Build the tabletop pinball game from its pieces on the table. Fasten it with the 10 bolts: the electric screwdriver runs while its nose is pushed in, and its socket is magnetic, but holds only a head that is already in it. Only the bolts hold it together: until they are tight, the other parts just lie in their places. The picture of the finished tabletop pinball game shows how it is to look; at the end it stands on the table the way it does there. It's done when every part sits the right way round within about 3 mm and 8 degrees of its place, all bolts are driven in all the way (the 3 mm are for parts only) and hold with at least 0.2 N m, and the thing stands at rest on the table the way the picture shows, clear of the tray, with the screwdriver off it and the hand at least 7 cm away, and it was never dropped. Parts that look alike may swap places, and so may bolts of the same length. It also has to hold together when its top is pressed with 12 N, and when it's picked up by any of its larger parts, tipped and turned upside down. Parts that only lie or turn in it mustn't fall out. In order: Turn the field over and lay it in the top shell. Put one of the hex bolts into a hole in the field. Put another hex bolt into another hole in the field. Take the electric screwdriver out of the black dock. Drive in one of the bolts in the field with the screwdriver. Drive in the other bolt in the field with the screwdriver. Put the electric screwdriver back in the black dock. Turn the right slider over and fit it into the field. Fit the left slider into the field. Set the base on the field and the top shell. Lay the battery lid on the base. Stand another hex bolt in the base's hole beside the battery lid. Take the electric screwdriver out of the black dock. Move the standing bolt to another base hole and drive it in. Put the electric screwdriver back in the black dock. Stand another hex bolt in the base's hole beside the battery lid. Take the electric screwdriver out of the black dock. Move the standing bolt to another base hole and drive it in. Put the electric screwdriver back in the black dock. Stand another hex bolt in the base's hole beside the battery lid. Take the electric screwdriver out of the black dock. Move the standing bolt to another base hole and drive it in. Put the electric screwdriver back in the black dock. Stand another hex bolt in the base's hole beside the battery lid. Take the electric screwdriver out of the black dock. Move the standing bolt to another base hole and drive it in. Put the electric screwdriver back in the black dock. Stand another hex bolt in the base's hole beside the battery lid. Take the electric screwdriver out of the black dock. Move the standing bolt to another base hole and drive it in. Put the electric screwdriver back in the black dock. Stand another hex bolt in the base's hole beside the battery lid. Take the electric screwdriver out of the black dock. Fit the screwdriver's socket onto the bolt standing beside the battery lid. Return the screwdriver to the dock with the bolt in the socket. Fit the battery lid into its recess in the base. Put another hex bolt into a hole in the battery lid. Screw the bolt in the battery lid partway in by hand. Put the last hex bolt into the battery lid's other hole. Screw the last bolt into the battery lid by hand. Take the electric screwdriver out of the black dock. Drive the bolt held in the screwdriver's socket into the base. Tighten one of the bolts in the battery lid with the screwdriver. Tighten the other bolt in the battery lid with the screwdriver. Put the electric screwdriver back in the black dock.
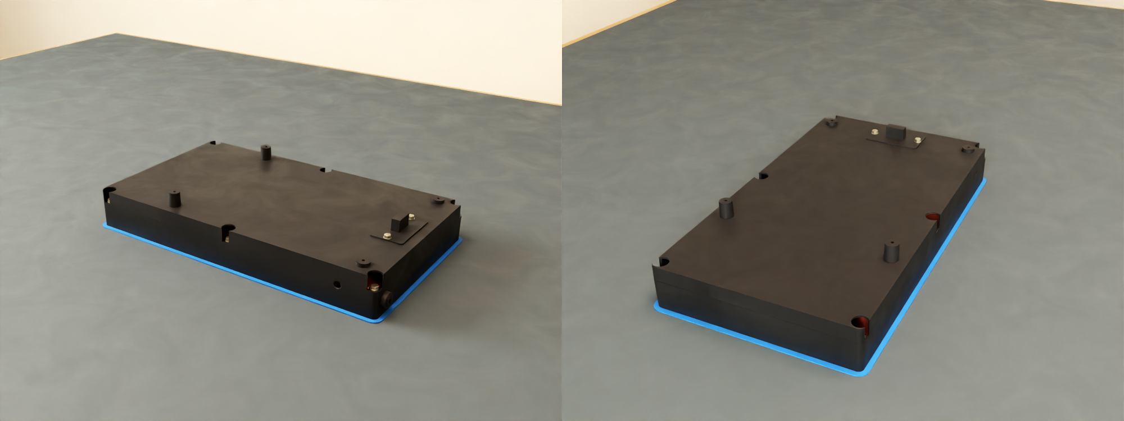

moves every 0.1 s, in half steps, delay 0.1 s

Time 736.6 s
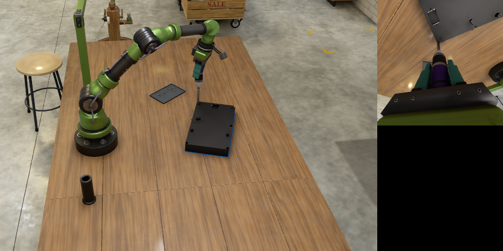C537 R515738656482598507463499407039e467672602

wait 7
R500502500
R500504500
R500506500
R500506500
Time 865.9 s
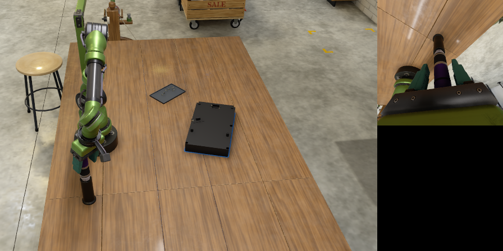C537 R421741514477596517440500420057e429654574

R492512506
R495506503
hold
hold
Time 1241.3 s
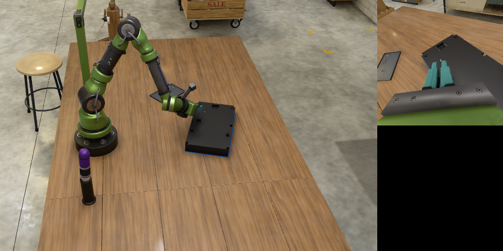C537 R517761626553552567578500438010e454662604

R497522497
R500516500
R500508500
hold
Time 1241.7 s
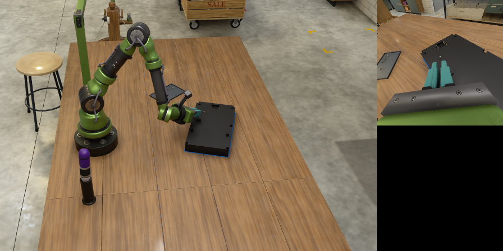C537 R516765625555546570578500438010e461667603

hold
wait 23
R501494503500502500500
R501480504500506500500
R500478506500512500500
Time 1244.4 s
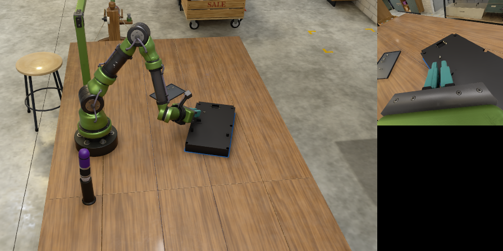C537 R516765625556546569578500437010e460666603

R499492508500516500500
R498508506500514500500
R499518502
R500518500
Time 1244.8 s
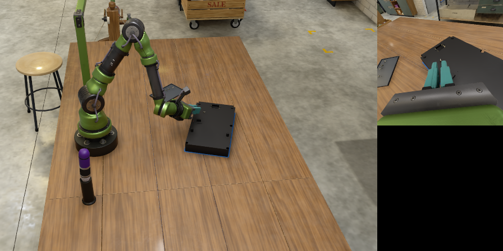C537 R516763626562546563571500430010e456664605

hold
R500502500
hold
hold
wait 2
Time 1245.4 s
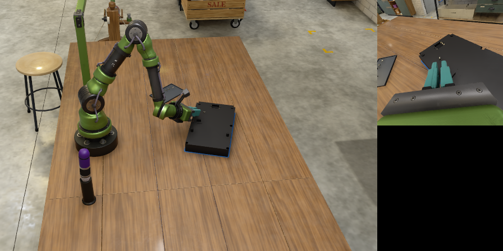C537 R516765626563546563571500430010e458665606

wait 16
R503500503500500500504
R513502513
R520502521
R525504527
R527506528
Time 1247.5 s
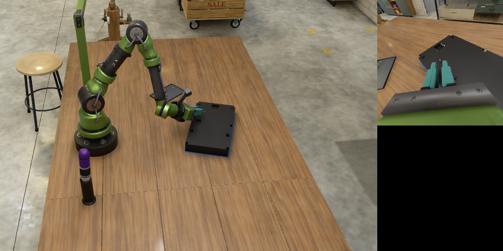C537 R519765629562546563571500430014e459666607

R525508525
R520510521
R514514515
R508514509
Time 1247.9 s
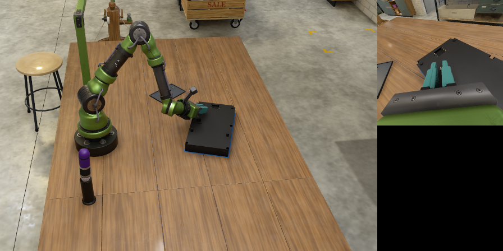C537 R524767634562546563571500430014e461669611

R504508506
R503504505
hold
hold
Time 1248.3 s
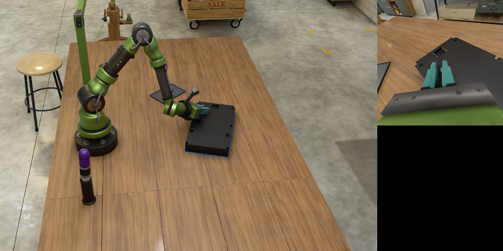C537 R525769636563546563571500430014e463671612

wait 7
R500502500
hold
R502502501
R502502501500500500500
R500502500
hold
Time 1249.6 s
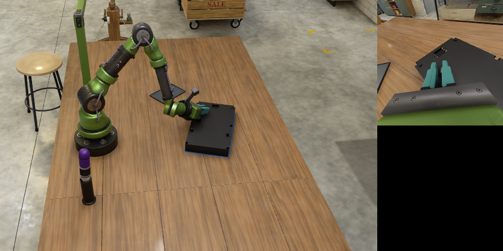C537 R526769636563545563571500430014e463671612

hold
hold
hold
hold
hold
hold
R500504500
R502504501
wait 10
R498502499
R496502499
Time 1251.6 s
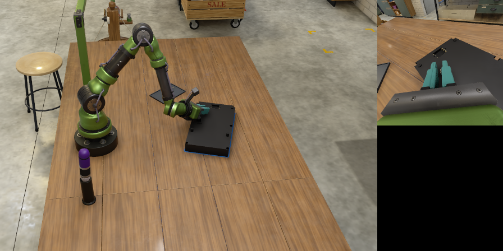C537 R526769636563545563571500430014e463671612

hold
R498504499
hold
R499506502
R499506502500500500486
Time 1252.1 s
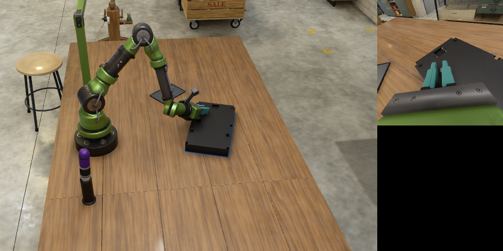C537 R525769636563545563571500430014e463671612

hold
R498506499
hold
hold
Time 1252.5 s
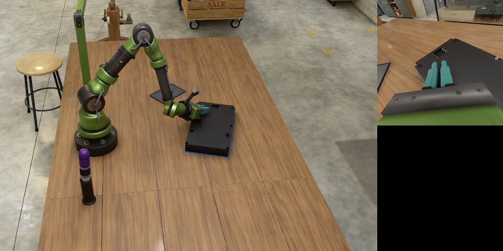C537 R526769636563544564571500430007e463671612

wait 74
R498496499497500503500
R496480499496498505500
R495474503491492510500
R493486502482484517500
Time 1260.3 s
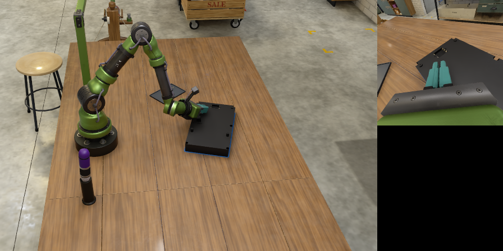C537 R525767636562546563571500430006e461669612

R491494501471478524500
R490498499464474528500e466478500
R491498495459474529500
R490498492458472526500
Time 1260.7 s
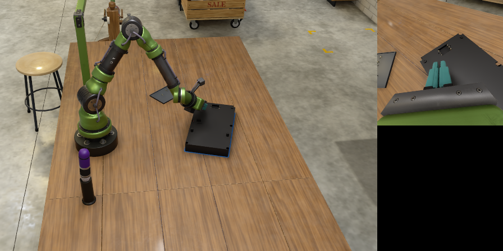C537 R523765636543568560582500442006e453663610

R490498491457472524500
R489500490455472523500
R489500488451474520500
R490498486450474517500
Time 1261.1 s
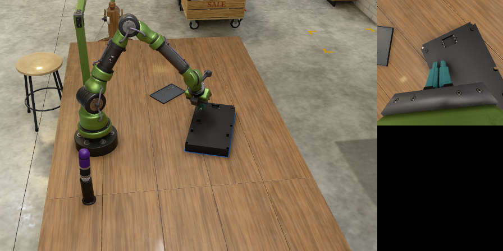C537 R521765635518590540592499461006e451663615

R490496486451472516500
R492494487451472514500e497528556
R495494488455474509500
R497496489460478506500
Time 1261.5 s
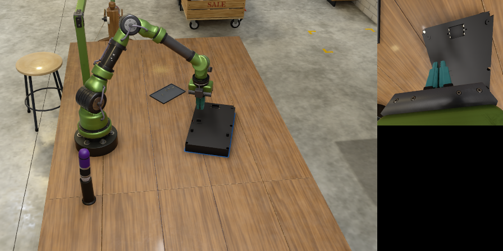C537 R519764632502600506598499481006e450668626

R499504491469482505500
R497514495476486503500
R499520496485492499500
R501522498
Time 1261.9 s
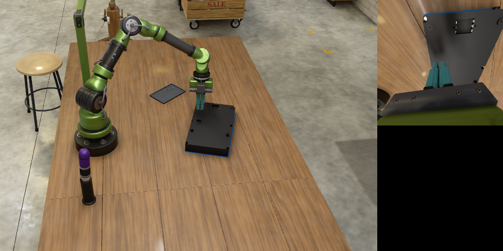C537 R519764630500598481600499495006e449673634

R500516500
hold
R500502500
hold
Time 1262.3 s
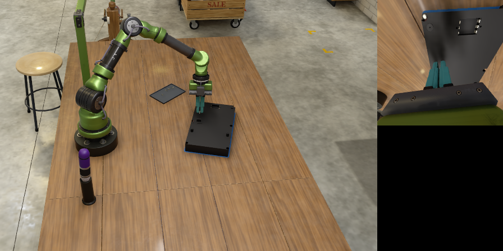C537 R519768630501598479600499496006e450675636

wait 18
R500506500
R499512497
R499516497
R500514500
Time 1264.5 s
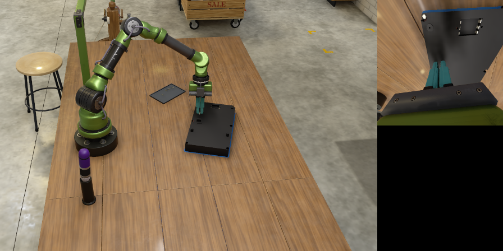C537 R519769629501598479600499496006e450675636

R499512502
R499508502
R500504500
hold
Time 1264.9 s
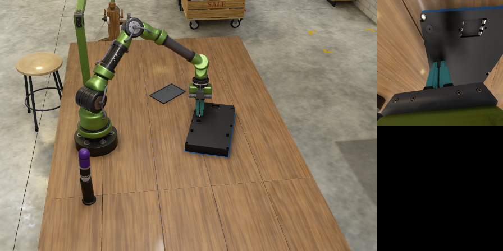C537 R519772630501598479600499496006e451676637

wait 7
R500502500500498500514
hold
hold
hold
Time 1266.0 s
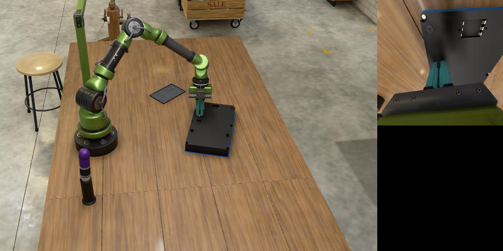C537 R519772630501598479600499497006e451676636

hold
hold
R498500499500508500500
R501494496504526501500
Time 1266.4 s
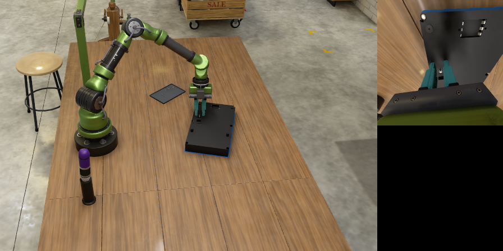C537 R519772629501598479600498497020e451676636

R504488493508542501500
R503492490509548499500
R501498492509550497500
R498502493509552497500
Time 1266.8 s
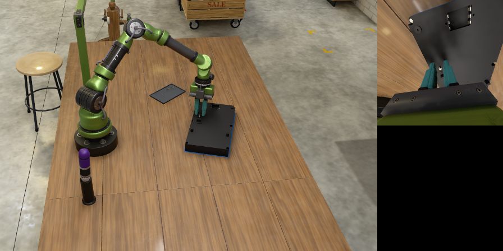C537 R519770628496599484596499470020e453677636

R496502492509552497500
R496502494508550494500
R496498494506552494500
R495492496506552494500
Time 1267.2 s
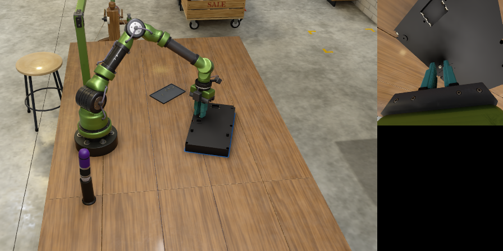C537 R519770627495600493577500436020e453677635

R494490498506552494500
R492500498504552493500
R492510498502546492500
R496508501501526496500
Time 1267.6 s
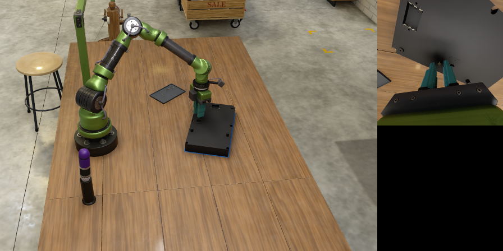C537 R517769626498600499545500411020e450676637

hold
hold
R501500498500500500500
hold
hold
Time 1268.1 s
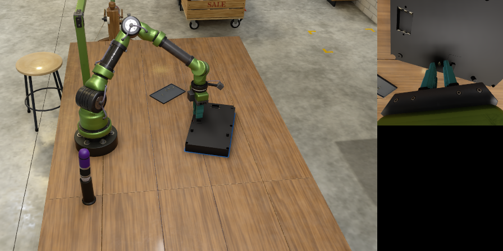C537 R517770626500600500534500406020e449676638

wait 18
R500500500500500500496
R498500499
hold
hold
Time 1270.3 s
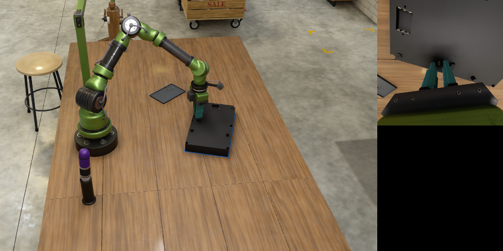C537 R517770626500600500534500406016e449676638

R500500500500500500484
hold
hold
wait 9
R496496499
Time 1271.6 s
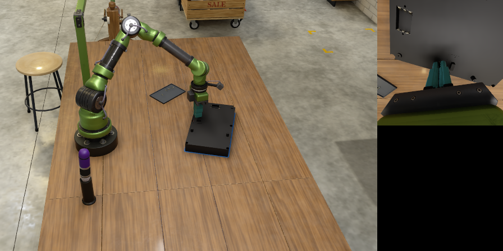C537 R517770626500600500534500406006e449676638

R493490496
R489488488
R482490477
R477494474
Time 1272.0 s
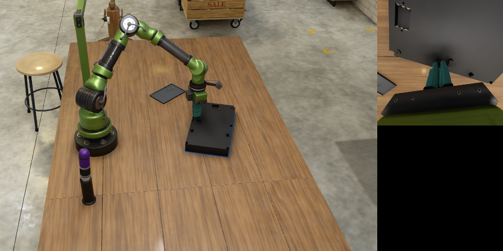C537 R515769624500600500534500406006e448674637

R479496474
R483500480
R489504488
R494506494
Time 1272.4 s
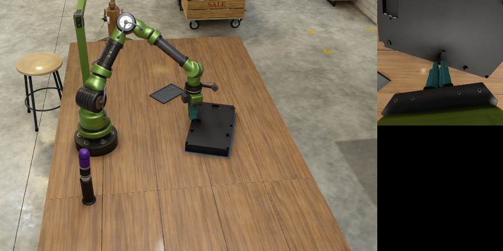C537 R510768619500600500534500406006e445671634

hold
hold
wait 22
R500504500
R500506500
